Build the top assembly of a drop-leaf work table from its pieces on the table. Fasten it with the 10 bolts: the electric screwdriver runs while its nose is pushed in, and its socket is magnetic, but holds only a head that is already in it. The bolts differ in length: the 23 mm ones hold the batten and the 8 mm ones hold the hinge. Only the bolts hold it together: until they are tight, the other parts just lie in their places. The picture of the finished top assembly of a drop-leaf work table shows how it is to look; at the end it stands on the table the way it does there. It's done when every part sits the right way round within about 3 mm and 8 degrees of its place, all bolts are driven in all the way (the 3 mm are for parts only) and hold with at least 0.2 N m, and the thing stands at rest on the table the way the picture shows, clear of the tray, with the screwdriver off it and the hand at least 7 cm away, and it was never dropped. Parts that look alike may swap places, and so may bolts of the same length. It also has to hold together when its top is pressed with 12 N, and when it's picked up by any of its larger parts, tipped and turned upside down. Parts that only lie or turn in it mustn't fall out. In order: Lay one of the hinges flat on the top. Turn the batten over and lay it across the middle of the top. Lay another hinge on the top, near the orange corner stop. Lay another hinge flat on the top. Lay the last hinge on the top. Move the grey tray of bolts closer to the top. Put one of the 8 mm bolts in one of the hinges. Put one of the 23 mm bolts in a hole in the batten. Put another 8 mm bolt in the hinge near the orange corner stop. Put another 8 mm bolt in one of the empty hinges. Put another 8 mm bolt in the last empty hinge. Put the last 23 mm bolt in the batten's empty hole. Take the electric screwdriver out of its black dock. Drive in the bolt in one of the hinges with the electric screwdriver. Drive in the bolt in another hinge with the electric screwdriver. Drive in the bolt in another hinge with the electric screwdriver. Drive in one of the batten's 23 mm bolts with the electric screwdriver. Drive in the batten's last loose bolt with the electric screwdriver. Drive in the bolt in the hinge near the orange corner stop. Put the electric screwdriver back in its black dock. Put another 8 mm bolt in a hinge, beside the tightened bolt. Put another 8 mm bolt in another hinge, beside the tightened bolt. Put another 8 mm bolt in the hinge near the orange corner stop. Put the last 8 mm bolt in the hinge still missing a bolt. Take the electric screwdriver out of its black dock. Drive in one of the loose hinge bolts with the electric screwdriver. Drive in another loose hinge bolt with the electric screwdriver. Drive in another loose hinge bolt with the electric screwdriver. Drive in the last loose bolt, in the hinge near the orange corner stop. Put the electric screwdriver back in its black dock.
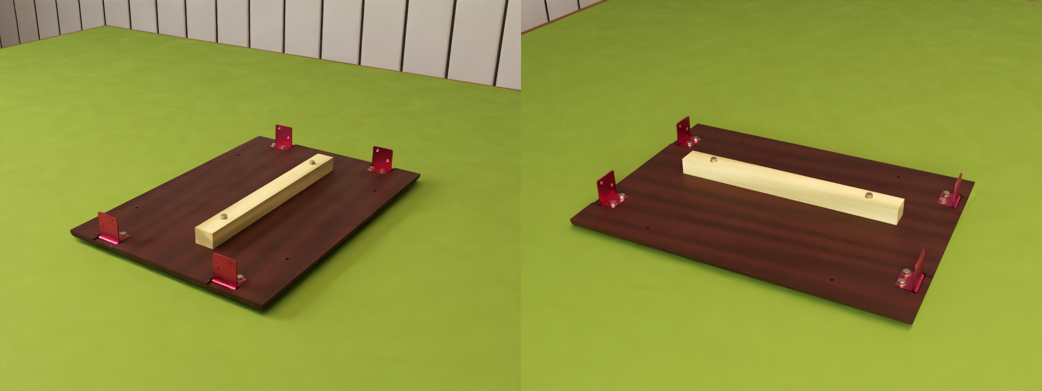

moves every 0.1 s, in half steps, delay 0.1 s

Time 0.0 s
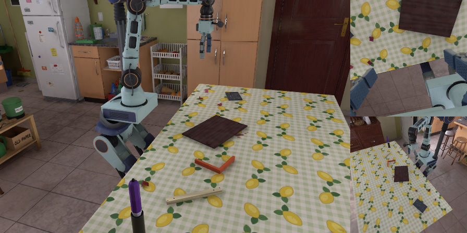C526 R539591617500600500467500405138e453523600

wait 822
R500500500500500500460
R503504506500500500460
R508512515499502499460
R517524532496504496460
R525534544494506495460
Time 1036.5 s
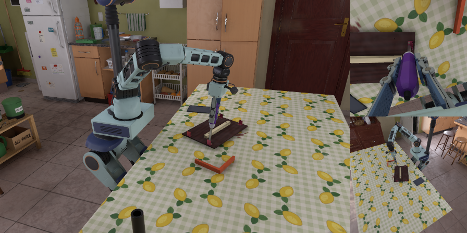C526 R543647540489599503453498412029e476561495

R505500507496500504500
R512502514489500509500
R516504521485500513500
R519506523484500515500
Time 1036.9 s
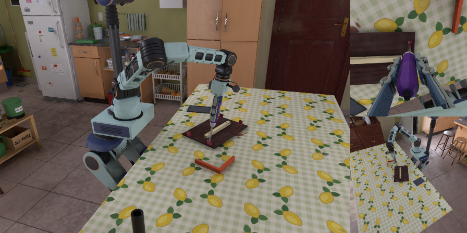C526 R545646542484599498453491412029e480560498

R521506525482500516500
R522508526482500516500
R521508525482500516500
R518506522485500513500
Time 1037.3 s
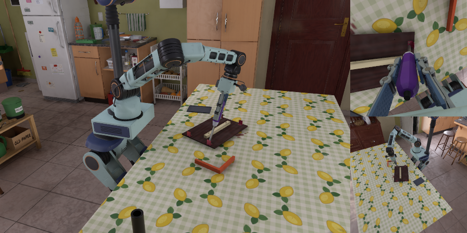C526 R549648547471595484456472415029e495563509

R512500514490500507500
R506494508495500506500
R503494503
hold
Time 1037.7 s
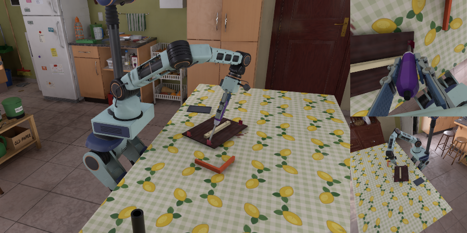C526 R552648550465591478458464417029e504566518

hold
hold
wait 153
R500488500
R500476500
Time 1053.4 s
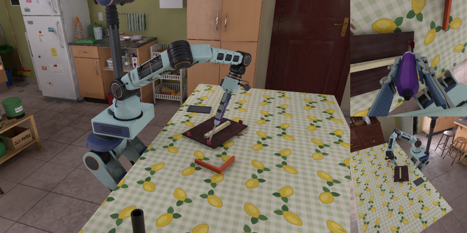C526 R552648550465591478458464417029e504566518

R492460488499506499500
R485448470497510494500
R471446443497516492500
R458450424494522492500
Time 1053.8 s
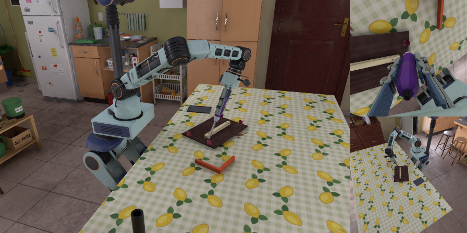C526 R551642548466591478455463418029e500562517

R452458410494528492500
R451464412494530489500
R451468409493532490500
R451470409493532490500
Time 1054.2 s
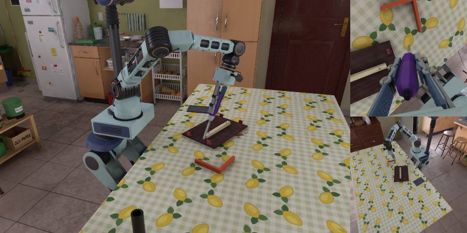C526 R540631529470593481436465431029e481551509

R452474410492534488500
R452474410492536488500
R451476412492538488500
R451478412494540486500
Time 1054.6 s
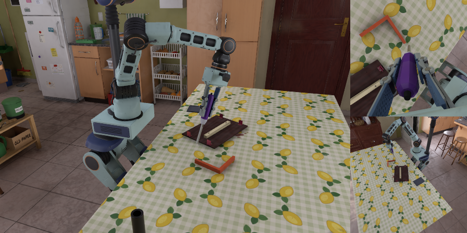C526 R529625509474595483418469452029e462543506

R449478410495540487500
R449480410494540489500
R451482412494540489500
R448482415495540487500e450486516
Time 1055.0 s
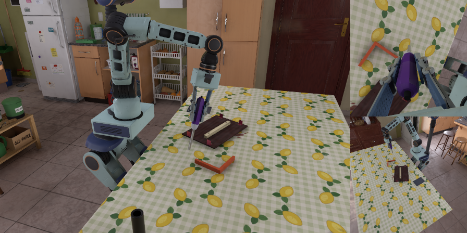C526 R518621489479597487405477481029e446538507

R448482412495542487500
R449484410497542489500
R451486409498542490500
R449486407497542489500
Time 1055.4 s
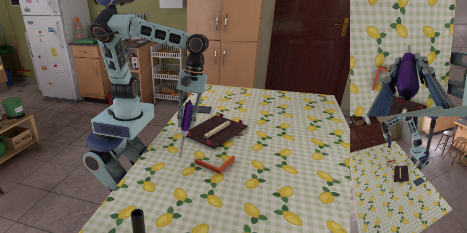C526 R507618470485598490402486512029e436537509

R448488409497540489500
R449488410498538490500
R451488409500540492500
R448490409500540492500
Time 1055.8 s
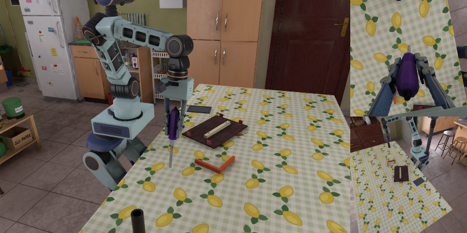C526 R496615453490599493408493539029e430539506

R448492409498538493500
R448492409498536493500
R451494409501532493500
R449494407501532493500
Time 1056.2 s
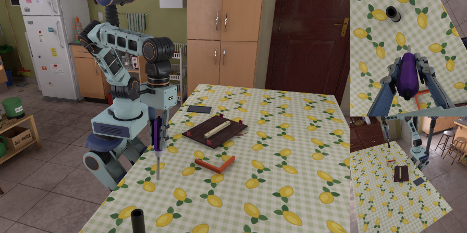C526 R484613430495600496425499567029e428545499

R449498407501530496500
R452498413500526497500
R458504424500520497500
R466512439500514497500
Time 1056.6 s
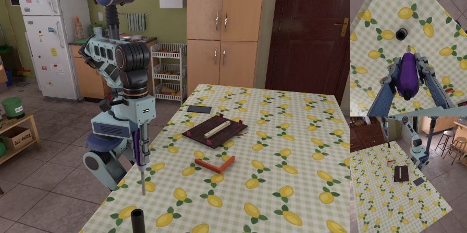C526 R474613413499600499440500580029e431556488

R483518465499508499500
R495518487
R503510500
hold
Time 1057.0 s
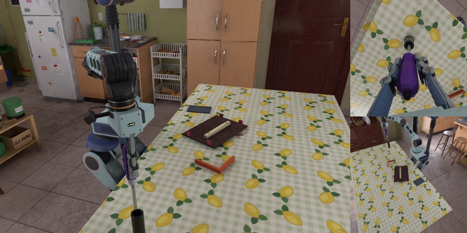C526 R468617402500600499448501586029e433564482

hold
hold
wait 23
R500500500
R501506501
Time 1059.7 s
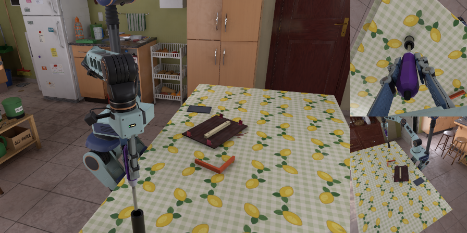C526 R468617402500600499448501585029e433563482

R501518501
R501534501
R500550500
R500562500
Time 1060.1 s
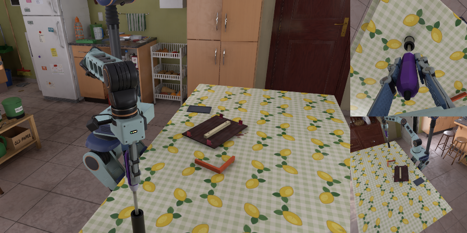C526 R468622402500600499448501585029e431564482

R500566500
R499566501
R499560501
R499548501
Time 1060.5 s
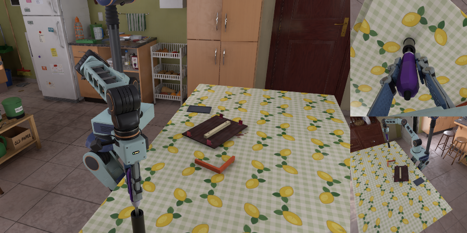C526 R468638402500600499448501585029e427566481

R500536500
R501524501
R501516501
R500508500
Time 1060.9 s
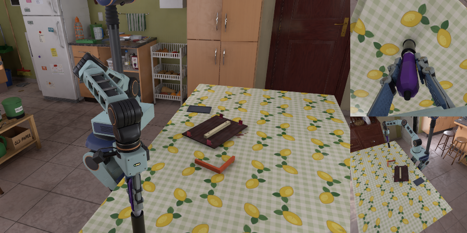C526 R468646402500600499448501585029e425569480

R500504500
R500502500
hold
hold
hold
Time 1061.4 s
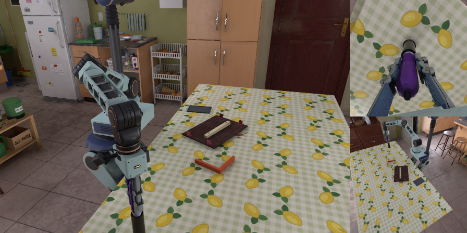C526 R468647402500600499448501586029e425569480

hold
hold
Re493508496
hold
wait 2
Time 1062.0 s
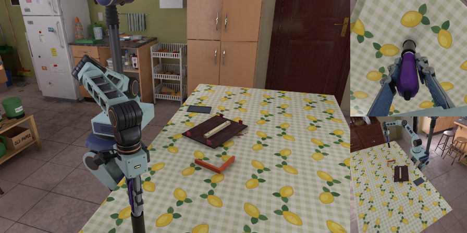C526 R468647402500600499448501585029e424570479

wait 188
R501502501500500500535
hold
hold
R497500500
